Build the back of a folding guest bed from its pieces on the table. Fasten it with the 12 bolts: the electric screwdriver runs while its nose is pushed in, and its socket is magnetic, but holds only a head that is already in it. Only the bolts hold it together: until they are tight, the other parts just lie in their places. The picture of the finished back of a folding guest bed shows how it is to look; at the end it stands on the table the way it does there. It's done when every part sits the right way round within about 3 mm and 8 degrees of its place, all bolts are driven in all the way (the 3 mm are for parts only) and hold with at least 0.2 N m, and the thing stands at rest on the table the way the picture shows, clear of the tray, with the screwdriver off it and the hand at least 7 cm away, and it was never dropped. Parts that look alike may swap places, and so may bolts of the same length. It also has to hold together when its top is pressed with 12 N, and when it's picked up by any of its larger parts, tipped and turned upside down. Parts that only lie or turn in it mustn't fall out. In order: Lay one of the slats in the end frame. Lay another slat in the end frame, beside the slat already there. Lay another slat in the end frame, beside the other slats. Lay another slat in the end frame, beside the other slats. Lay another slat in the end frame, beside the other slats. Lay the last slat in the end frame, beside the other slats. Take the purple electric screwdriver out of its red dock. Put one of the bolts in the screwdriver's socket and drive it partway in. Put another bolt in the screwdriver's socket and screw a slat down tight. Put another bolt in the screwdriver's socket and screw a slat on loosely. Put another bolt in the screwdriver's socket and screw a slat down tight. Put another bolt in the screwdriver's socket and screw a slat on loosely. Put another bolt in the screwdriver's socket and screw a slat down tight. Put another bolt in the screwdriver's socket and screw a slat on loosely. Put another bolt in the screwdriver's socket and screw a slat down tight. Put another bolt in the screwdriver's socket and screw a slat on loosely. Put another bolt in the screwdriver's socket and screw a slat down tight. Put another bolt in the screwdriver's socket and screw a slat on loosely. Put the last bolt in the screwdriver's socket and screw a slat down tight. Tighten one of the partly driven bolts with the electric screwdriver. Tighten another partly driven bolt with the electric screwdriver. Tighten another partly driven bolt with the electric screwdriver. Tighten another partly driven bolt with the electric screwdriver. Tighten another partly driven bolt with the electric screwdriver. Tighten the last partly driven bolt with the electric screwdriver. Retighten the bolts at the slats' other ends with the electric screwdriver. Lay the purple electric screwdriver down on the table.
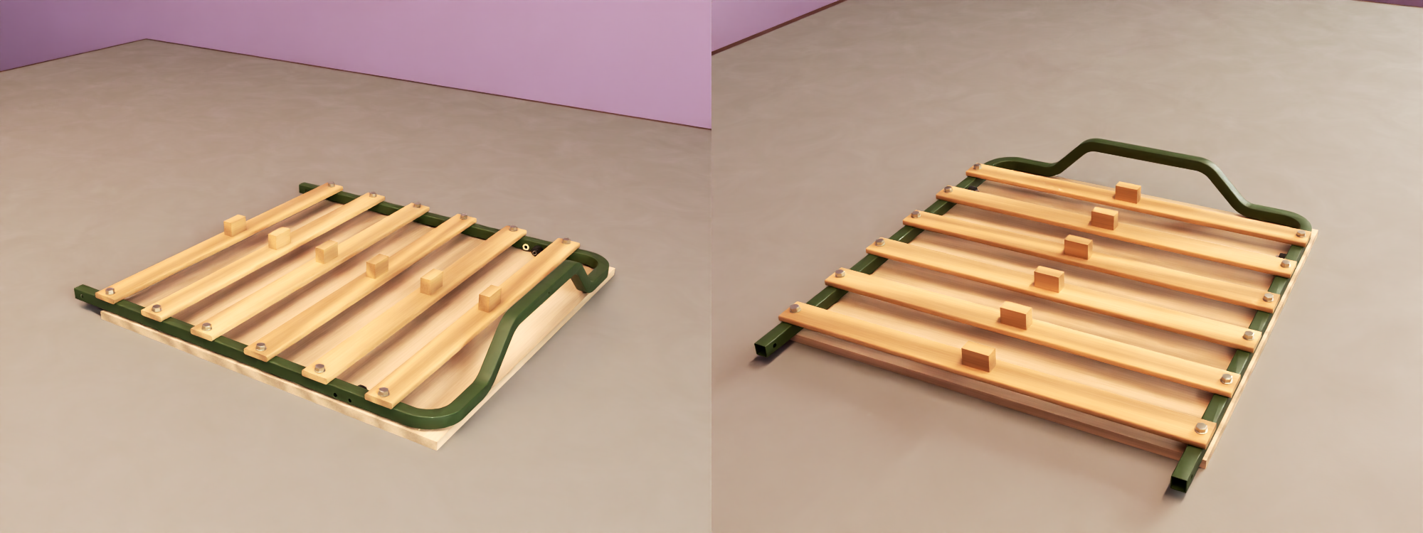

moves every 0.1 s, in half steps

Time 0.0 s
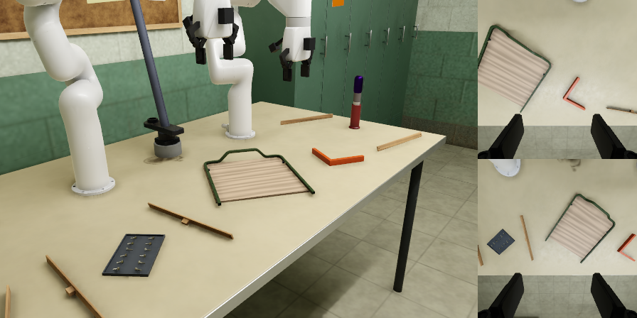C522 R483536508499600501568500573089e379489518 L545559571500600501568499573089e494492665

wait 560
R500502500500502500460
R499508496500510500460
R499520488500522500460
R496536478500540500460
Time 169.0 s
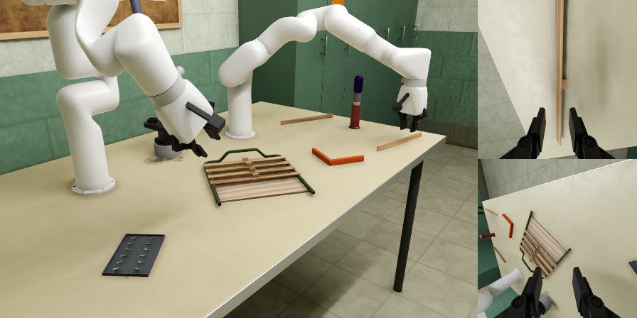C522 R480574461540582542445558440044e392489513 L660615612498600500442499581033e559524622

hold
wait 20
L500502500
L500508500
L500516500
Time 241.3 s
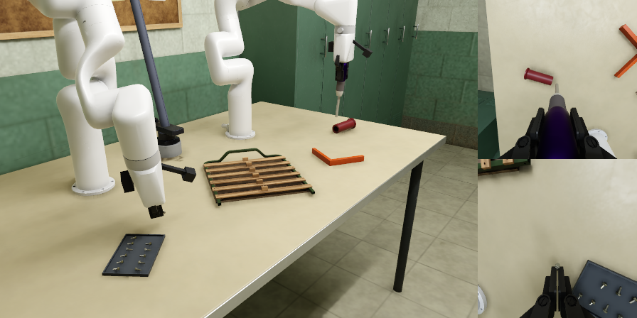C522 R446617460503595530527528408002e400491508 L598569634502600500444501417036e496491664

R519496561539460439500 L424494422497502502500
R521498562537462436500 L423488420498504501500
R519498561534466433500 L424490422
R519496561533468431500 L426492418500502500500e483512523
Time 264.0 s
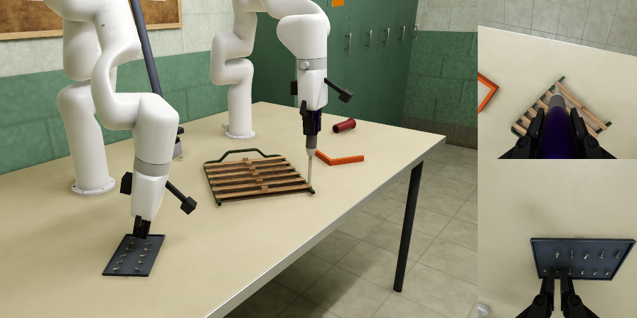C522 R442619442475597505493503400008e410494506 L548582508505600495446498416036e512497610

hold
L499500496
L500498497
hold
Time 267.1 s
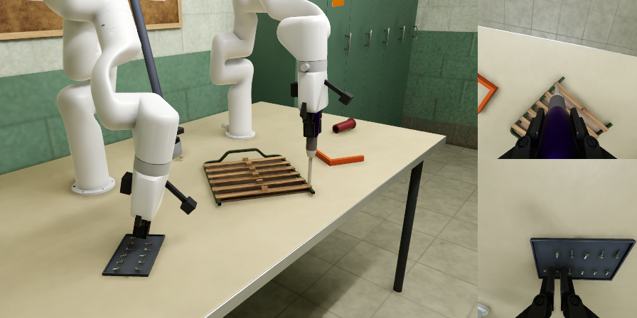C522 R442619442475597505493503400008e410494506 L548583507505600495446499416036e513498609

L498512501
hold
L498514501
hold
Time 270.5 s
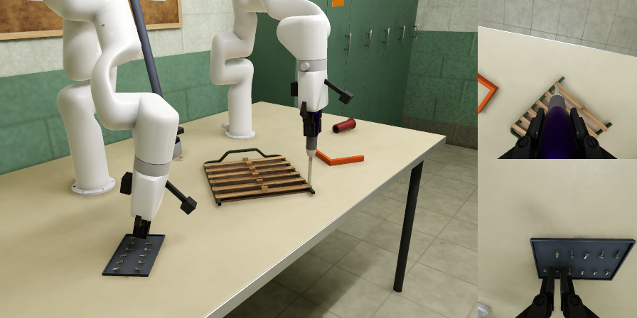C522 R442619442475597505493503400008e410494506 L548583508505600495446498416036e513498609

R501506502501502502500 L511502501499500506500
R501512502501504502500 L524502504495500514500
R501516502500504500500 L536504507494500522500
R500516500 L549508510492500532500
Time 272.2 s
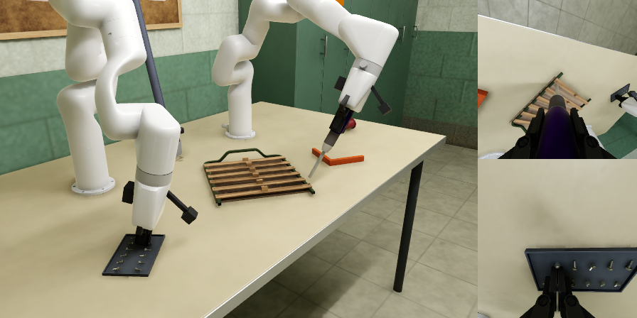C522 R442625442475597506490504401002e414496504 L567583513460590484454466418036e531506607

hold
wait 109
L499496498
R500494500 L494492499
R501486502 L486486495
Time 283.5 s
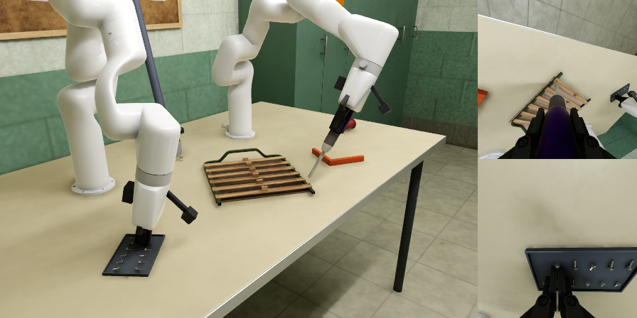C522 R442625443475597506490504401002e414496504 L567583513460590484455466418036e531506607

R504474505502496496500 L468482492502498496500
R507468512509492493500 L448480485505496494500
R508470524519484482500 L424476480505496491500
R512478539530476474500 L413478479504496489500
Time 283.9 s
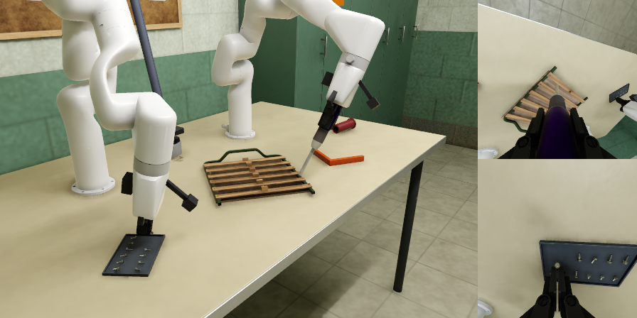C522 R443619446481597511497511401002e408493506 L556579511464592486455470416036e525502608

R514488555539468462500 L403478476504494489500
R519494567543462451500 L400478476506494488500
R517498571541460445500 L402478478506494488500
R518496569539460439500 L402478478504494489500
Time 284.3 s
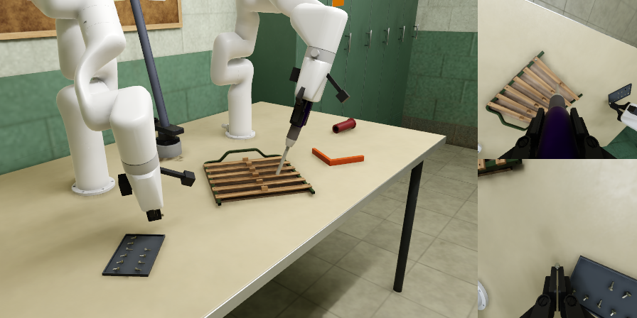C522 R446617456502595533525531408002e402492506 L538575507472595488456476413036e515497611

R521498572538460438500 L403478476504494489500
R521498570534464436500 L404478478506494488500
R518498569530468431500 L404478478506494488500
R514496567528472428500 L399476474503494488500
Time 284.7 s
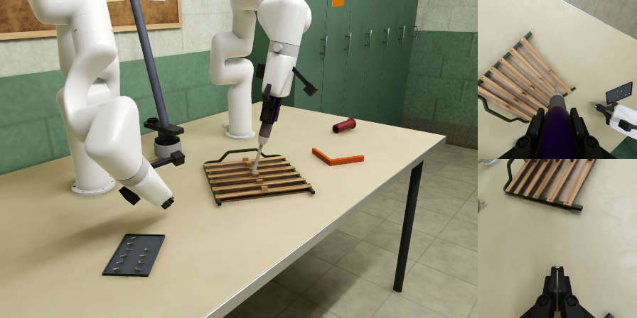C522 R450616471528577558563531429002e403493502 L518571502480598490459483411036e509496611

R515496562524476433500 L399476474503494488500
R515496552519482442500 L403478476504492489500
R509498538514488456500e528520468 L401478473504492489500
R507498525510494470500 L398476473503494488500
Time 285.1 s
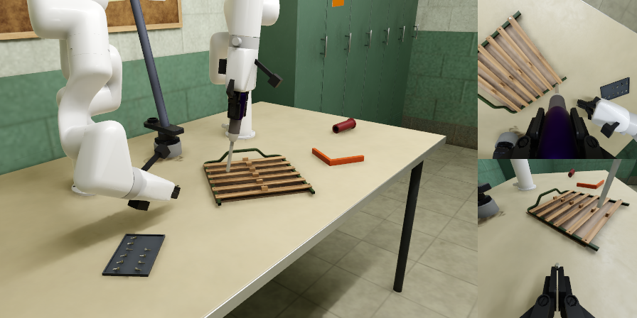C522 R454616483547548574583504444002e408497495 L494566496491599492463489408036e503497607

R504498512505496484500 L398480473503494488500
R501500504 L399480474503494488500
L400480476503494488500
L405480475503494488500
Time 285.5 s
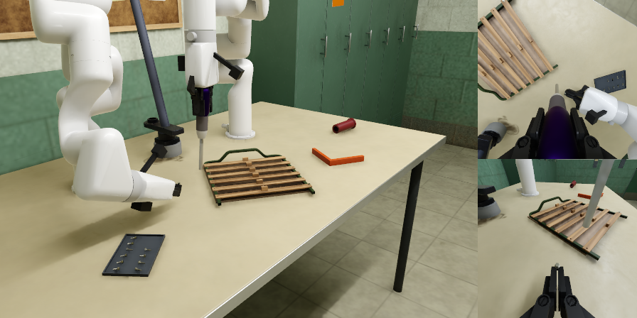C522 R454616485549543575584499446002e409498493 L473562491500600494466495406036e497502599

L412490477503494490500
L428504482501496492500
L457516487501498494500
L477522493500498497500
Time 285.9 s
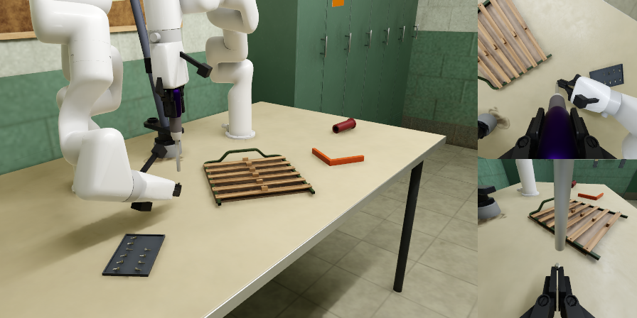C522 R454616485549543575584499446002e409498493 L458562488507600496469498405036e488511590

L493520498
L497514500
hold
hold
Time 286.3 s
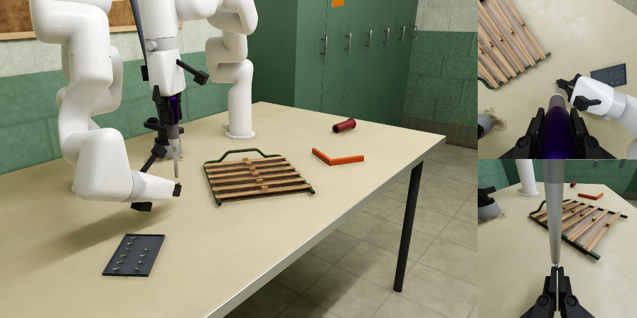C522 R454616485549543575584499446002e409498493 L456566488507600496470498405036e488511590

hold
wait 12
L501500502
L501504502
L504510502
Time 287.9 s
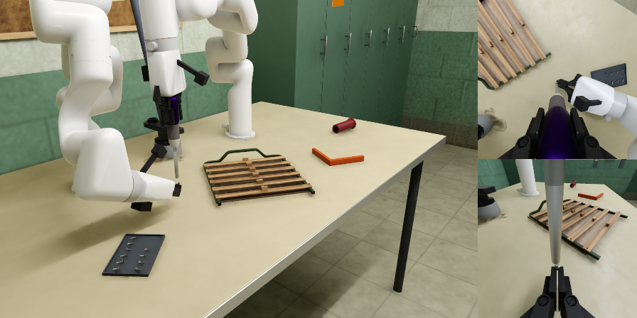C522 R454616485549543575584499446002e409498493 L457567488507600496470498405036e488511590

L504514502500502500500
L504514502
L501510502
L500506500
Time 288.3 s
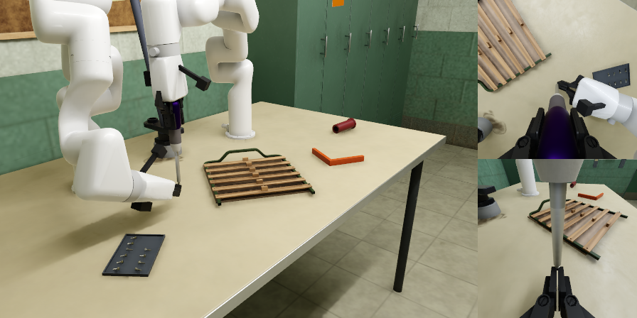C522 R454616485549543575584499446002e409498493 L457570488507600496469498405036e489510591

L500504500
hold
L500502500
L500500500
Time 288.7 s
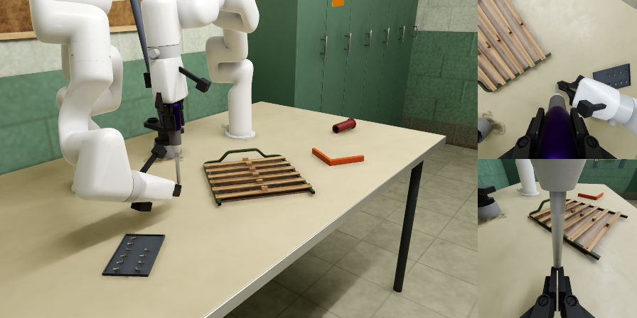C522 R454616485549543575584499446002e409498493 L457571488507600496469498405036e489510591

hold
R499498498
hold
hold
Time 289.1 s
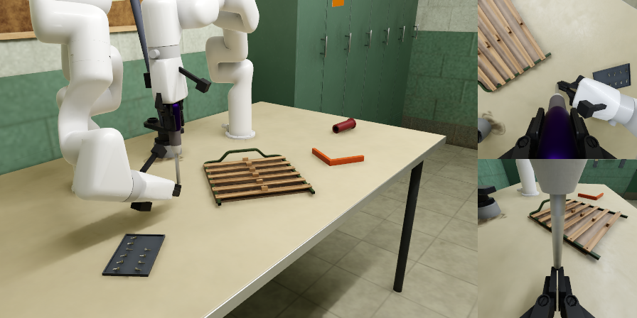C522 R454616485549543575584499446002e409498493 L457571488507600495469498405036e489510591

hold
L501498502502500499500
hold
R500500500
hold
R500502500500500500514
R500502500500500500509
L500498500
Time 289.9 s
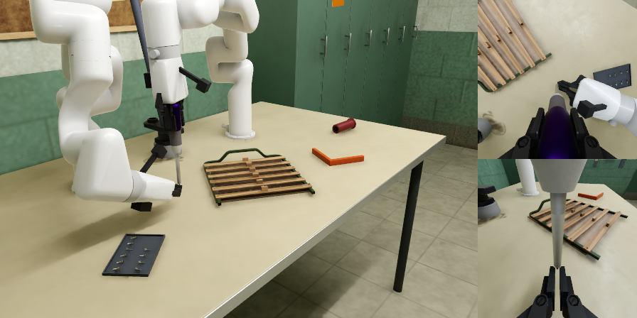C522 R454616485549543575584499446011e409498493 L457571488508600496469499405036e489510591

hold
hold
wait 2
R499498498
R496496495
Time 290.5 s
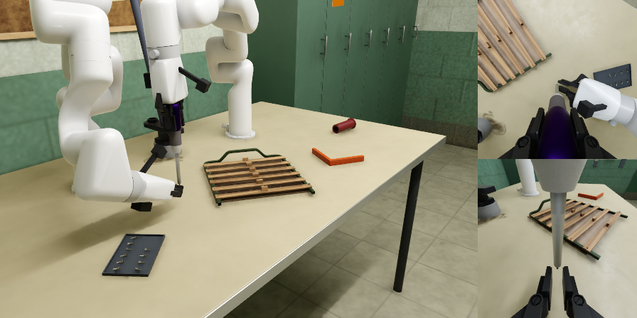C522 R454616485549543576584499446015e409498493 L457571488508600496469499405036e489510590

R492494486500500503500 L500492500
R487490477498502504500 L501484502
R481488466495504514500 L511480504500504500500
R477490460491506527494 L526482508500508500500
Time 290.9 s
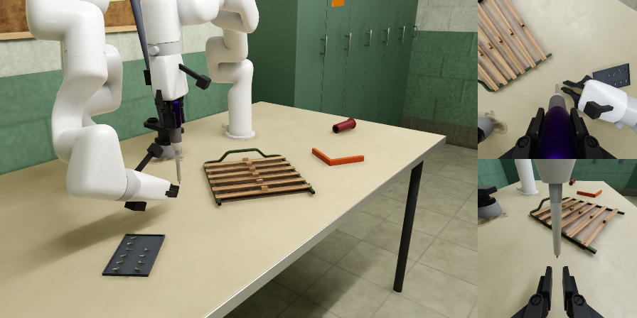C522 R451614480548547574583503444015e407497494 L458568488508600496468499405036e489510591

R476496456485512542500 L551494514500514500500
R473502452479518557500 L570504519498520501500
R470504452472524565500 L582518520501524502500
R472504451467530566500 L583528522501524502500
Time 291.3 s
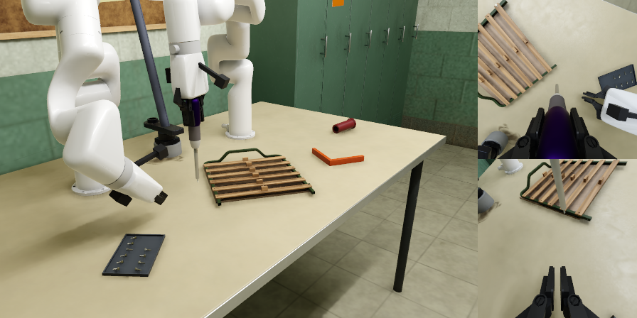C522 R445614471534572561570524433008e400492503 L472570491507600495455498411036e495503597

R472506451466532564500 L562534518500518500500
R472504451461534563500 L544532511499514498500
R472504451458538560500 L521528504
R473504452455540556500 L510520500500502500500
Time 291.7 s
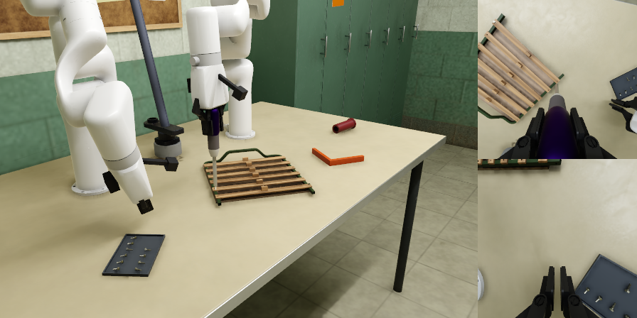C522 R439614460508594534537529412008e393490510 L481577494506600494446499416036e499501601

R473506452454538551500 L503508498
R473508452452536545500 L499502498
R477512460457530536500
R479518473468522525500
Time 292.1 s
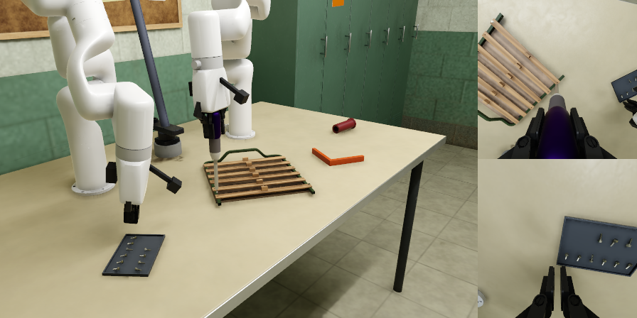C522 R433616451482598505505506400008e394489511 L482578494506600494446498416036e499501600

R486520485481514515500
R488520494489506509500
R493512498495502504500
R497506500
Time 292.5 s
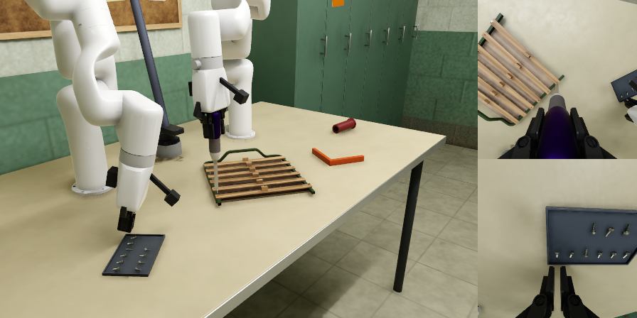C522 R431619449475597497498497400008e397490510 L482578494506600494446498416036e499501600

hold
hold
hold
hold
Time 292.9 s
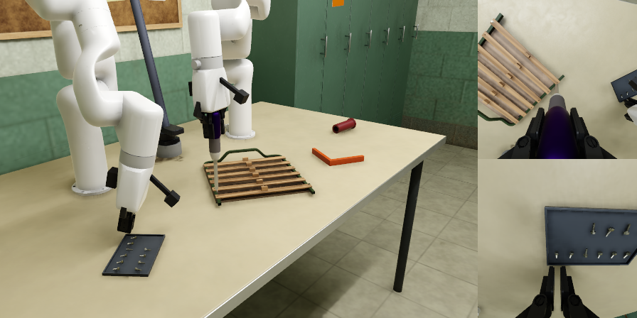C522 R431619449475597497498496400008e397490510 L482578494506600494446498416036e499501600

hold
hold
hold
hold
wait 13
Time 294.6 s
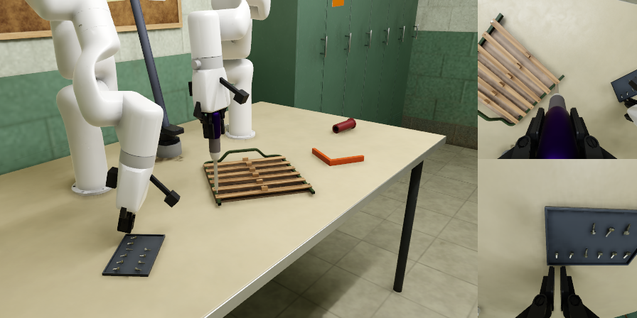C522 R431619449475597497498496400008e397490510 L482578494506600494446498416036e499501600

hold
hold
hold
hold
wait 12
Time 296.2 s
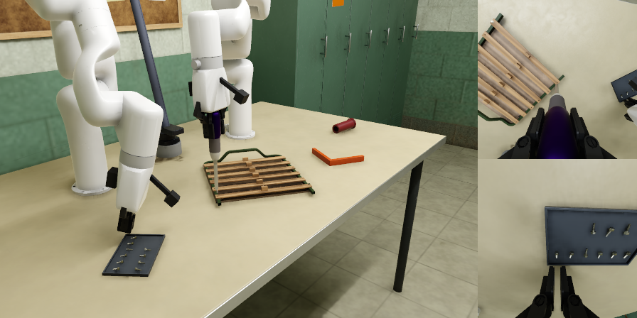C522 R431619449475597497498496400008e397490510 L482578494506600494446498416036e499501600

hold
hold
hold
hold
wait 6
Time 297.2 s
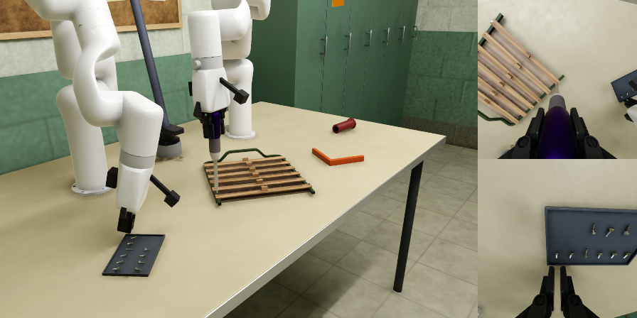C522 R431619449475597497498496400008e397490510 L482578494506600494446498416036e499501600

hold
hold
hold
hold
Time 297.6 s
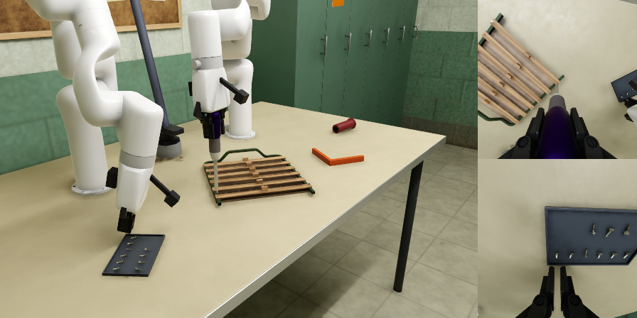C522 R431619449475597497498496400008e397490510 L482578494506600494446498416036e499501600

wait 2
L500500500
L500502497
L502504496
L505506496
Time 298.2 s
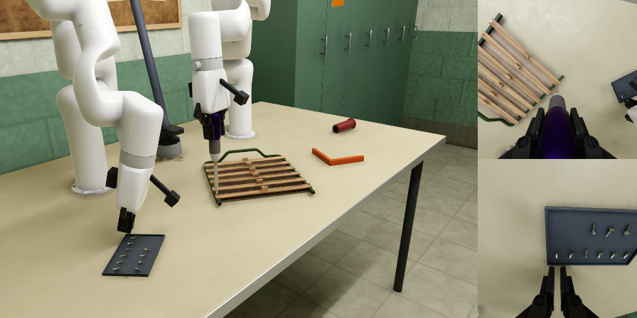C522 R431619449475597497498496400008e397490510 L482579493506600494446499416036e499502600

L503504498
L502506499
L500504500
L500502500
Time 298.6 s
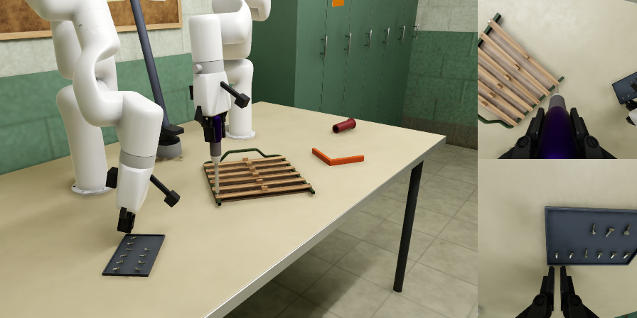C522 R431619449475597497498496400008e397490510 L482580493506600494446498416036e499502599

hold
hold
L500498500
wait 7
L500500500
L500502500
L498504501
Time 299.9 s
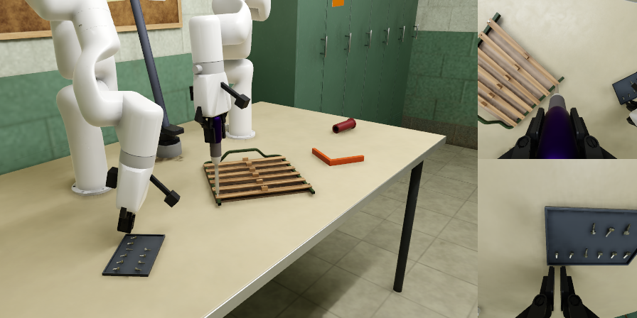C522 R431619449475597497498496400008e397490510 L482581493506600494446498416036e499502599

hold
L500500500
L503500500
hold
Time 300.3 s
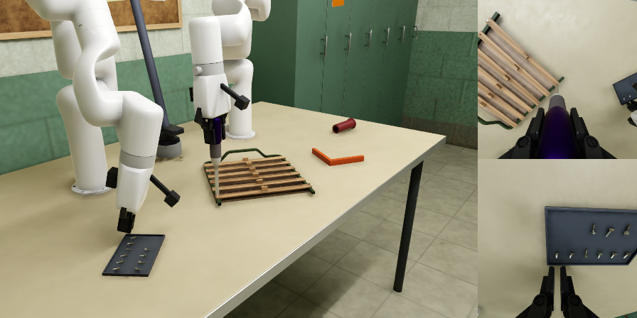C522 R431619449475597497498496400008e397490510 L482582493506600494446498416036e499502599

L500500503
hold
hold
L497498500
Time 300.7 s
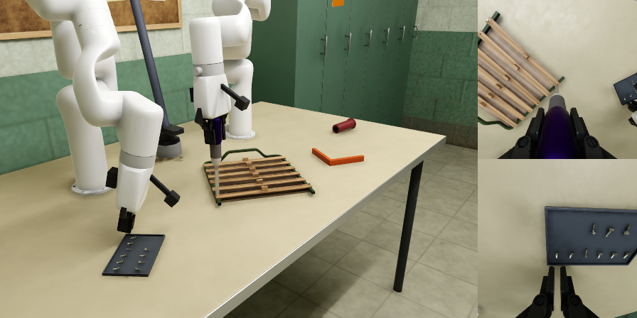C522 R431619449475597497498496400008e397490510 L482582493506600494446498416036e499502600

L496498498
L498498497
L500500497
L503500498
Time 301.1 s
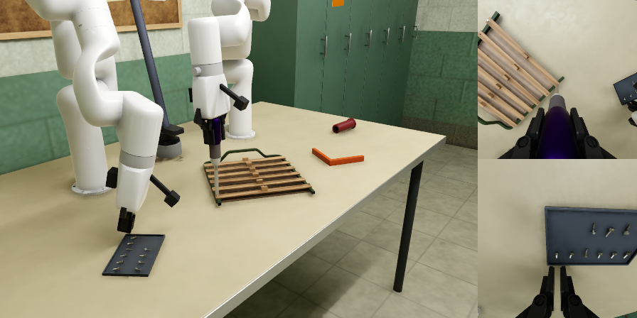C522 R431619449475597497498496400008e397490510 L482582493507600494446499416036e499502599

L503500500
hold
L500500503
hold
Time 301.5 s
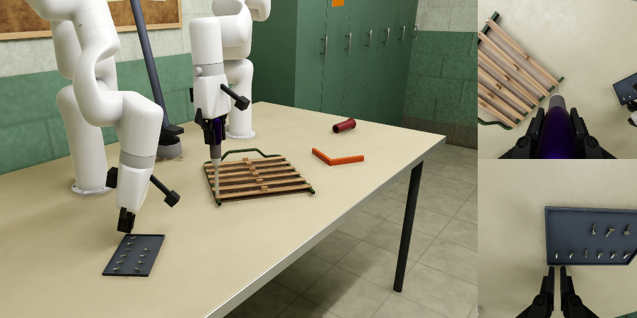C522 R431619449475597497498496400008e397490510 L482582493506600494446498416036e499502599

hold
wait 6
L500496500
L498494501
hold
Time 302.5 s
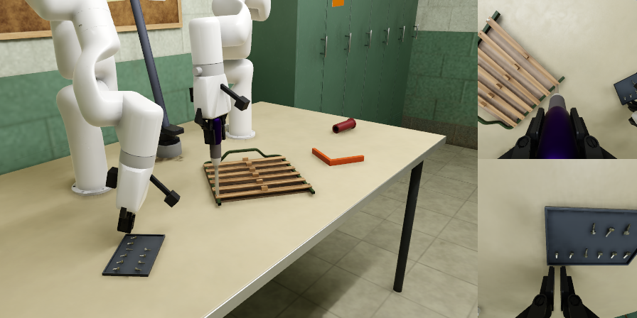C522 R431619449475597497498496400008e397490510 L482582493506600495446499416036e499502599

L500494500
hold
hold
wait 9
L502500499
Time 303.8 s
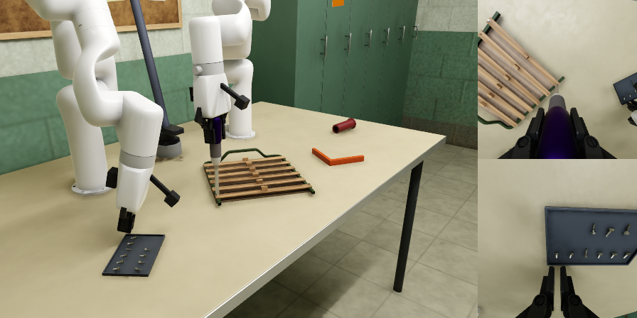C522 R431619449475597497498496400008e397490510 L482582493506600494446498416036e499502600

hold
hold
L501498502
L500498503
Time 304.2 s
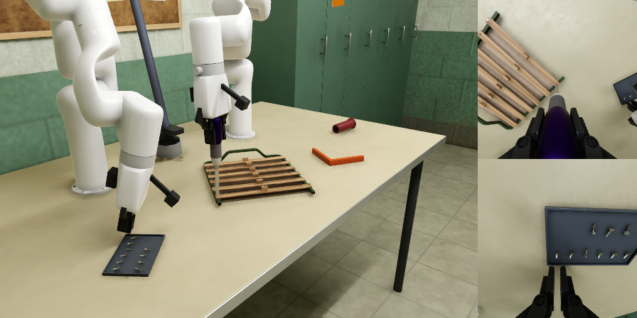C522 R431619449475597497498496400008e397490510 L482582493506600494446498416036e499502599

L498498501
L496500501
hold
L499500498
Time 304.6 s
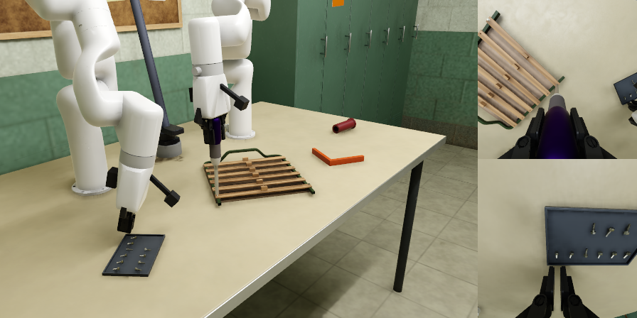C522 R431619449475597497498496400008e397490510 L482582493506600494446499416036e499502600

hold
L500500497
L502498499
hold
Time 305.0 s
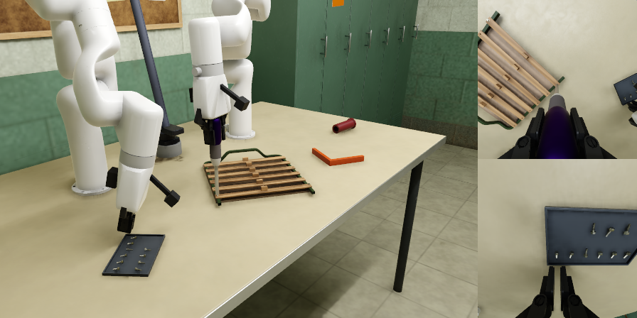C522 R431619449475597497498496400008e397490510 L482582493506600495446499416036e499502599

L501498502
hold
hold
hold
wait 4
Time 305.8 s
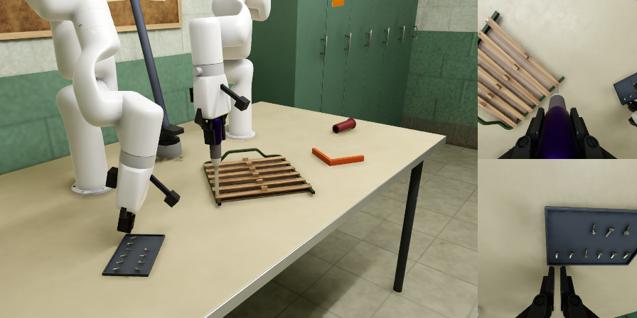C522 R431619449475597497498496400008e397490510 L482582493506600494446498416036e499502599

hold
L500500500
L499504498
L500510500
L500514503
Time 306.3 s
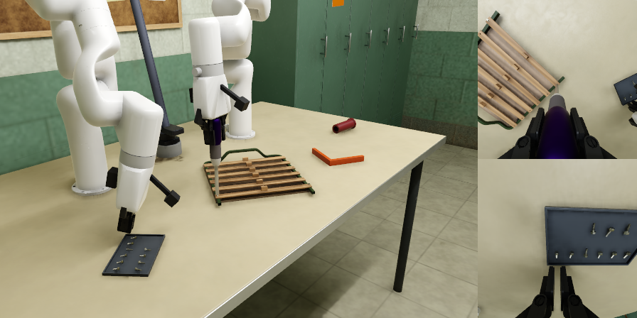C522 R431619449475597497498496400008e397490510 L482582493506600495446499416036e499502599

L500516503
L500514503
L498514501
hold
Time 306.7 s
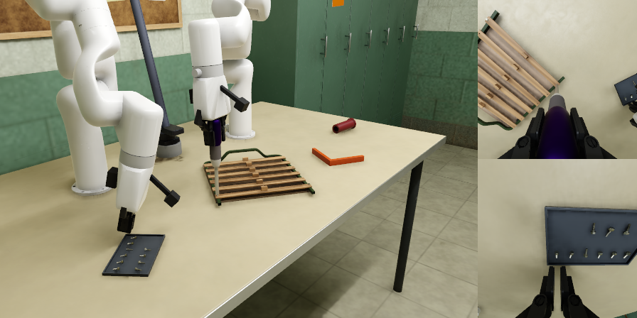C522 R431619449475597497498496400008e397490510 L482583493507600494446499416036e499502599

L500512500
hold
L502512499
L503512500
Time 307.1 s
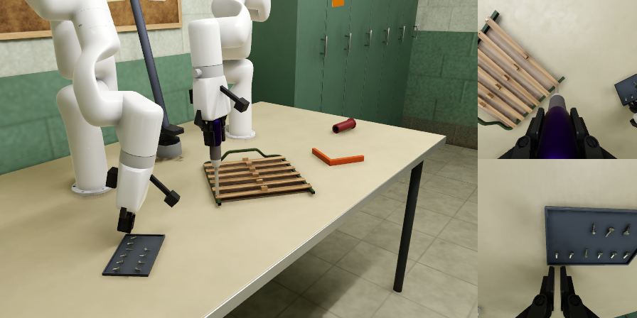C522 R431619449475597497498496400008e397490510 L482583493506600495446499416036e499502599

hold
L501512502
hold
hold
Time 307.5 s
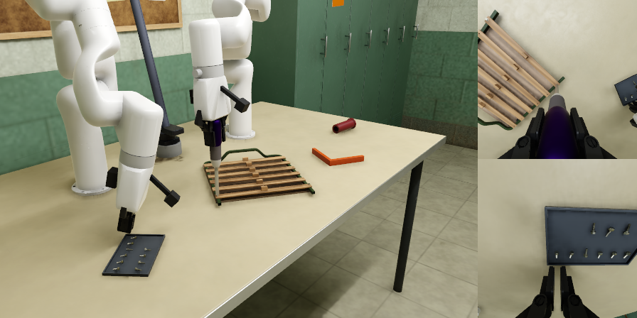C522 R431619449475597497498496400008e397490510 L482583493506600495446499416036e499502599

L500512503
hold
L500514500
L500514500
